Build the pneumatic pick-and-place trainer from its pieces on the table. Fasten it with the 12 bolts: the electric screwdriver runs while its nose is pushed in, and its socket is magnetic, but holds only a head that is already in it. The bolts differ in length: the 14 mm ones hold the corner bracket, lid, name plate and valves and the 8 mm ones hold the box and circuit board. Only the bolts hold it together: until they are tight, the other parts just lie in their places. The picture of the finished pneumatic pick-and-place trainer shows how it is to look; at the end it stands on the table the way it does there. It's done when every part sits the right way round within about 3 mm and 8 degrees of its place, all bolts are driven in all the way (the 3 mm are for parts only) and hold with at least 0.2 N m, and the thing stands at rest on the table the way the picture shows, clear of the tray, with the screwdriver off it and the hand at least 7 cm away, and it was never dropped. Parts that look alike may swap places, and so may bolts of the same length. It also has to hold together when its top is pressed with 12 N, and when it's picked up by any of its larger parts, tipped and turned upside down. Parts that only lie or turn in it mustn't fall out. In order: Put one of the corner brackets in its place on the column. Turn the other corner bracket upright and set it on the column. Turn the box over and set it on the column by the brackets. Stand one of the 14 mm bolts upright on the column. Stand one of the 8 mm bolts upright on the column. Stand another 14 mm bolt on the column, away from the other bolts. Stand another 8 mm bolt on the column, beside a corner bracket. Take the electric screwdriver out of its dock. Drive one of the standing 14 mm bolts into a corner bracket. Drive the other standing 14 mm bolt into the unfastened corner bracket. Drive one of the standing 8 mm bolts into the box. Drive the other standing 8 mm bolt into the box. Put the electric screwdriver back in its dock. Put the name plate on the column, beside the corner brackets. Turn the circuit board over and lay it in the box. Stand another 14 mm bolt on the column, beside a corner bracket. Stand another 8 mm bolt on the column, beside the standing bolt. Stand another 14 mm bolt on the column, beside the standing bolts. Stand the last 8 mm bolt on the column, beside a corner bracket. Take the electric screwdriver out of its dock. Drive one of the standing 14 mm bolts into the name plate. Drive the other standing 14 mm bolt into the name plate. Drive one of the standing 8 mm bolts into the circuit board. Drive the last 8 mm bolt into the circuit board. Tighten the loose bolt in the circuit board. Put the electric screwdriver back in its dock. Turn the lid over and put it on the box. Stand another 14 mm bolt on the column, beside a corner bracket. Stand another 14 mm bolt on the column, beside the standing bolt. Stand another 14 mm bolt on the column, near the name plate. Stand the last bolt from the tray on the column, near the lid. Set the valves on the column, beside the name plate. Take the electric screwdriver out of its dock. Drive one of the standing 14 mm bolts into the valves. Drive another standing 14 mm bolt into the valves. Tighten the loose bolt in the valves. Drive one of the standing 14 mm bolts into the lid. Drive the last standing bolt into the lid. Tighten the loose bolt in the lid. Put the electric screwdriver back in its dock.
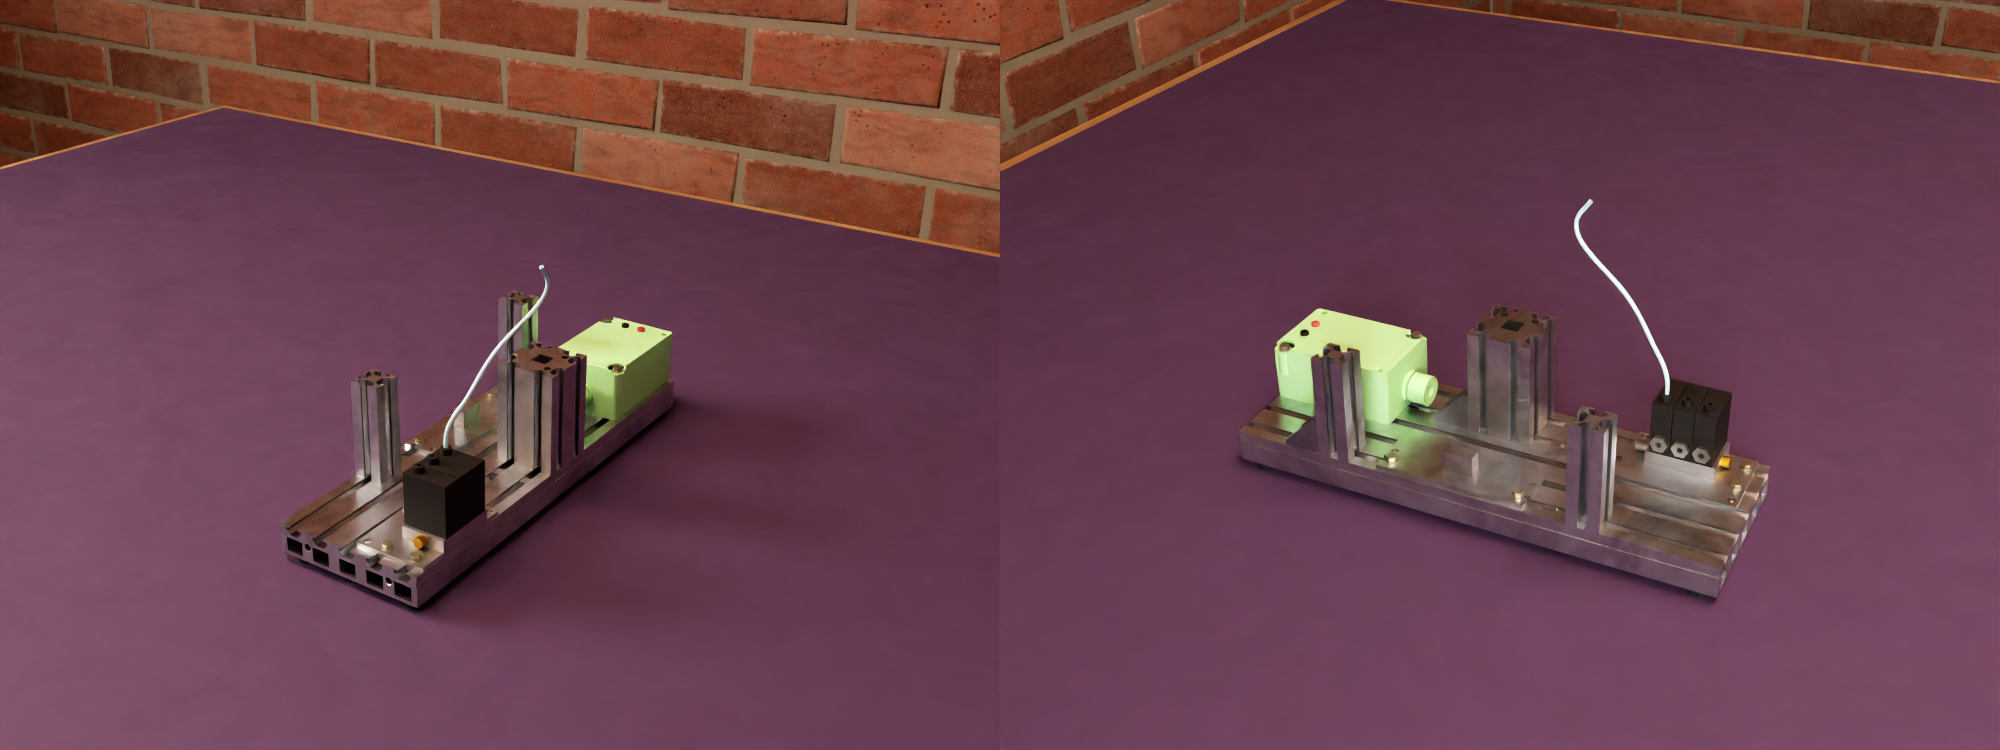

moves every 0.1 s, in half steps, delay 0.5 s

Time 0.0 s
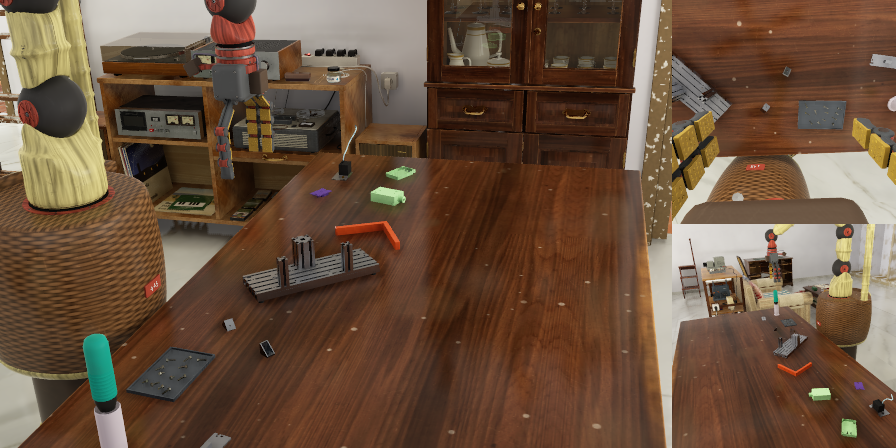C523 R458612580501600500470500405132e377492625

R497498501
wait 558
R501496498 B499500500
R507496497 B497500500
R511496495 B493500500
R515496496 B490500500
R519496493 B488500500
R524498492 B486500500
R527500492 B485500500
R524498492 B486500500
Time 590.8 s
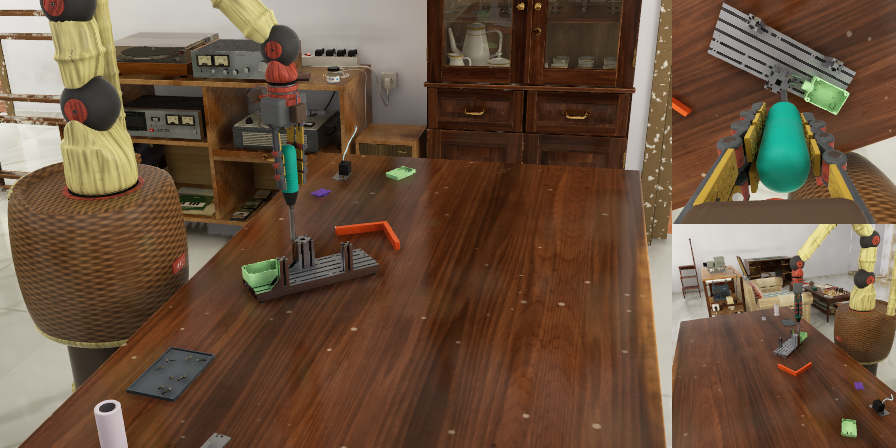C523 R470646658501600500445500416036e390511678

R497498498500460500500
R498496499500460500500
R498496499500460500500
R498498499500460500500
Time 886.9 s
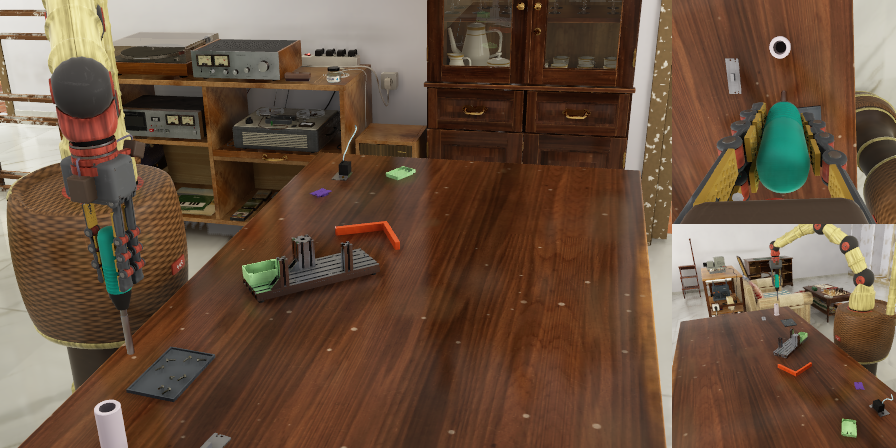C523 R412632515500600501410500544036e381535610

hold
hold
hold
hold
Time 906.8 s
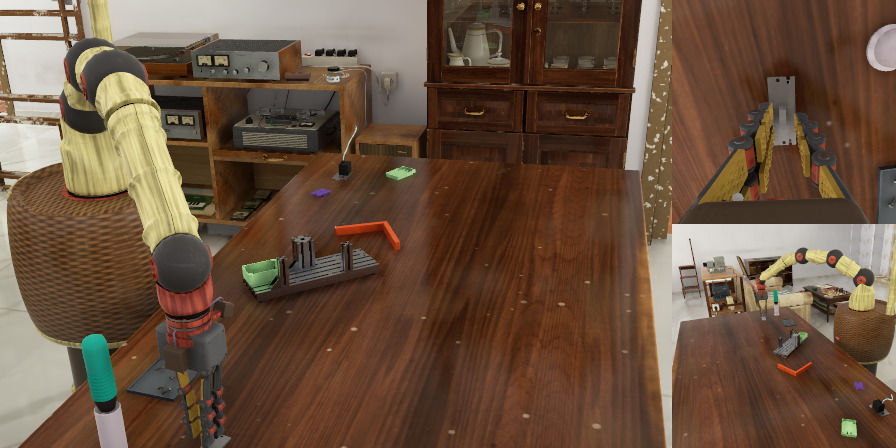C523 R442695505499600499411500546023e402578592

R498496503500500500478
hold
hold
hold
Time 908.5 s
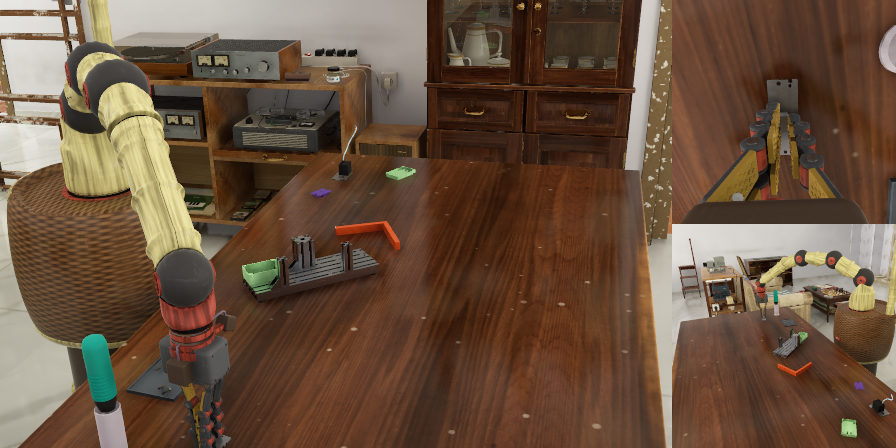C523 R443698505499600499411500545007e402580591

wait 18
R499486502
R499466504
R500438507500494500500
R499410516500482500500
R505394529500470500500
R512392544500460500500
R519402558502454501500
R523412570502452501500
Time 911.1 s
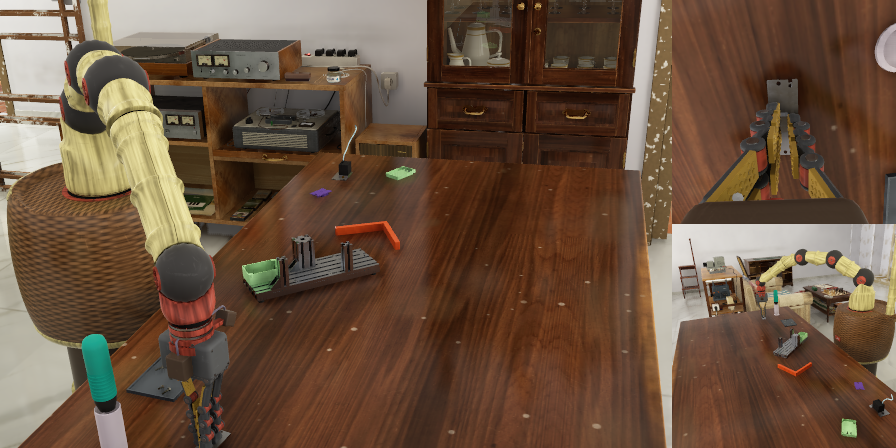C523 R443692505499600498410500544007e402576593

R524422580502452501500
R525428589502452501500
R525438593503450499500
R524446595503450499500
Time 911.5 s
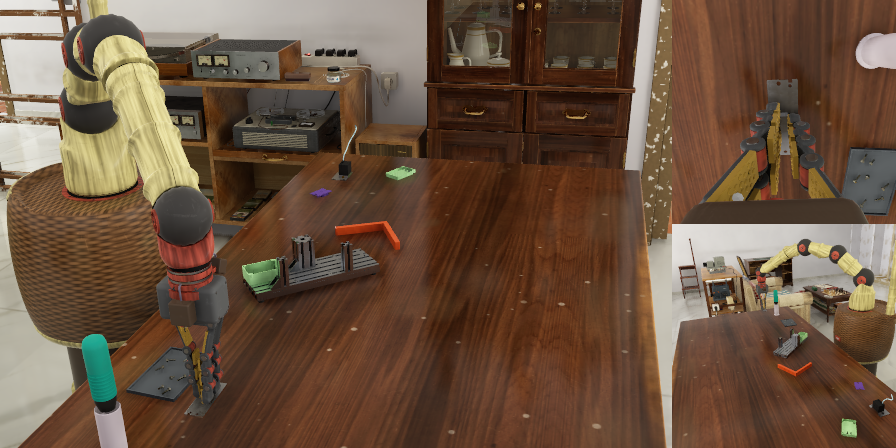C523 R445672513500600497402500520007e401559601

R524454598502452501500
R528458603502452501500
R529462605502452501500
R528470607502452501500
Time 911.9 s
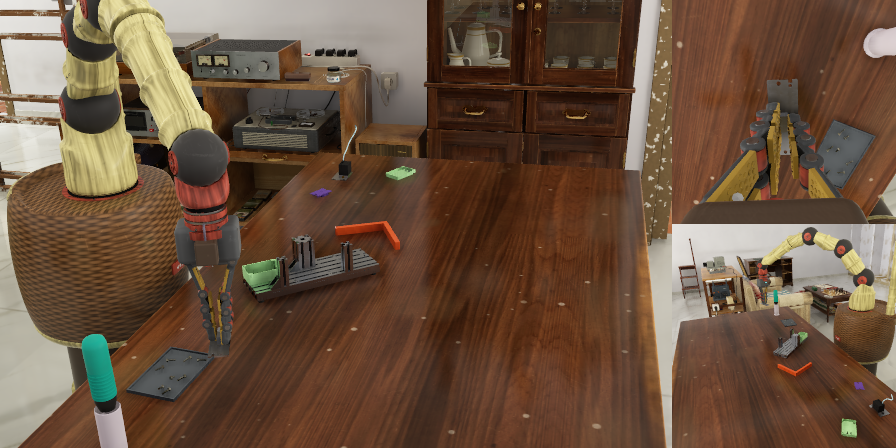C523 R451656533501600497402500481007e400542614

R531476609502452501500
R536482612503452499500
R535486614503452499500
R530490614503452499500
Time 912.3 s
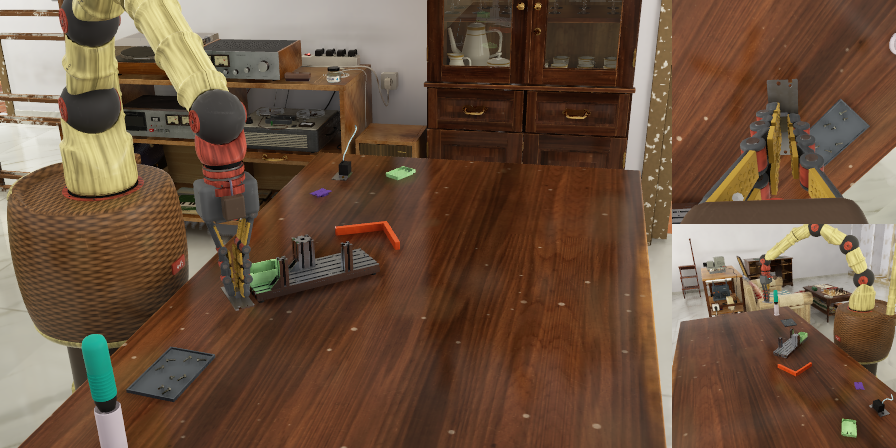C523 R456650551501600497412500453007e400531628

R527496611502450501500
R525504610502450501500
R525508610501452498500
R525512610501452498500
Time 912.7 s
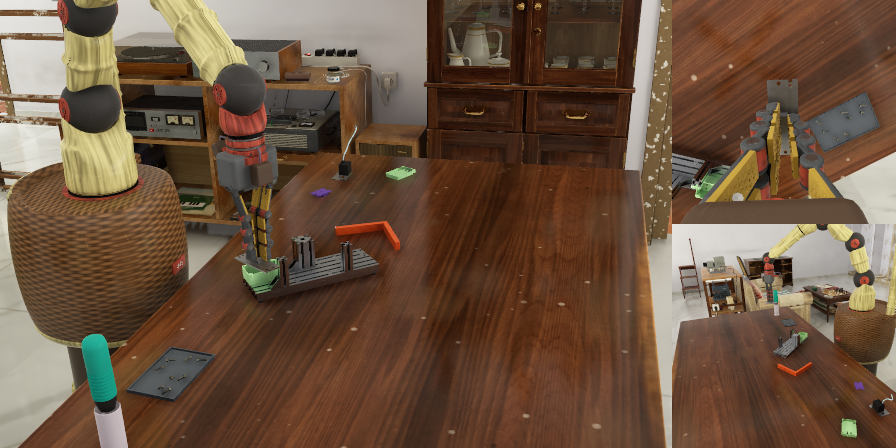C523 R463646577502600498435500424007e399523641

R528516610501452498500
R532524607502452501500
R533532603502452501500
R530542599503452499500
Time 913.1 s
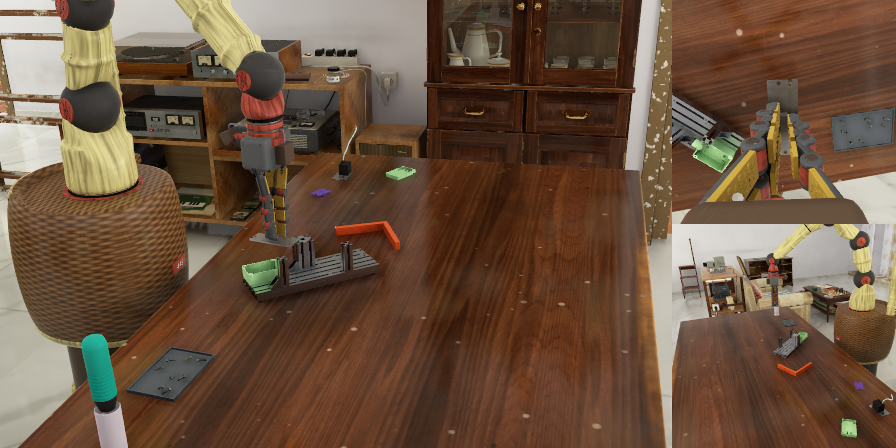C523 R468647596502600498461499408007e399519652

R526550594501452498500
R524558590501454498500
R521570581501456498500
R516584566501458498500
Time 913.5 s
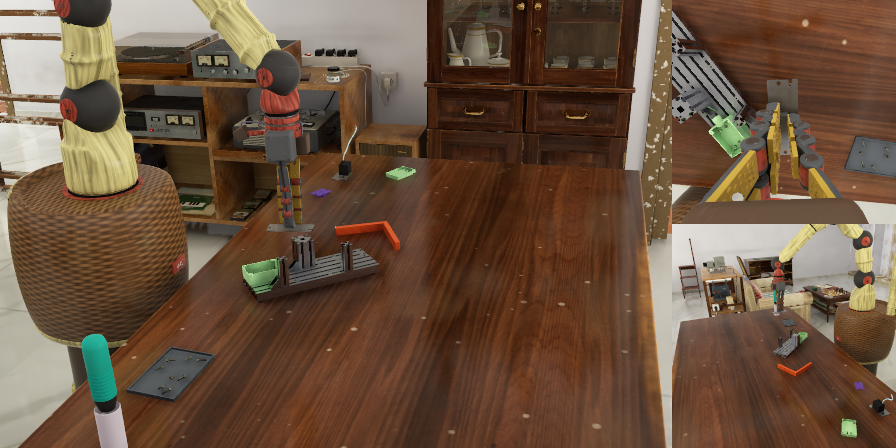C523 R474652618502600499495499400007e402518661

R510592547501468498500
R505592529501484498500
R502578516
R497554505
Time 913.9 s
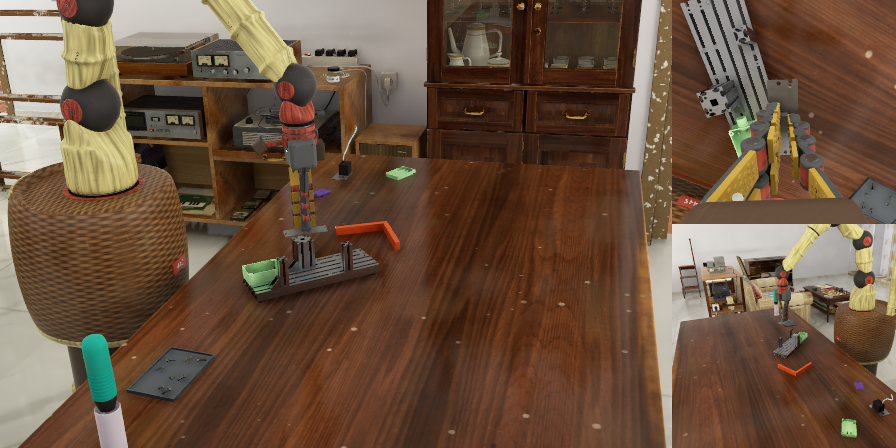C523 R479667639502600500531499405007e409522665

R496532499
R494520498
R494514498
hold
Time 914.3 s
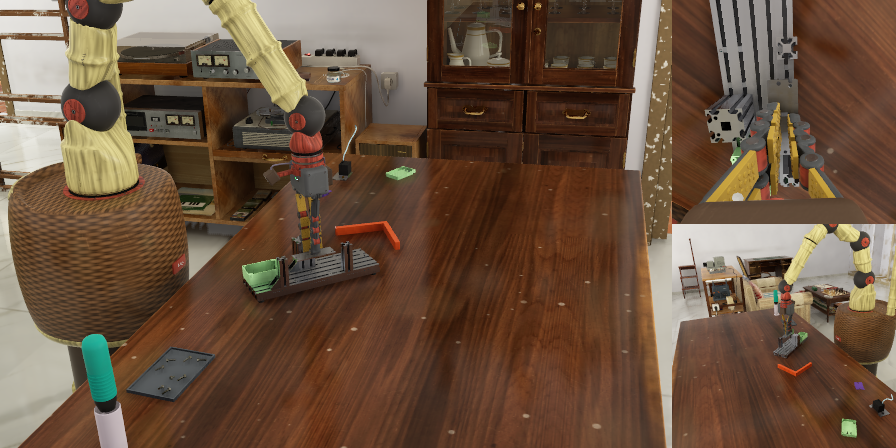C523 R480683644502600500542499409007e419531665

hold
hold
hold
hold
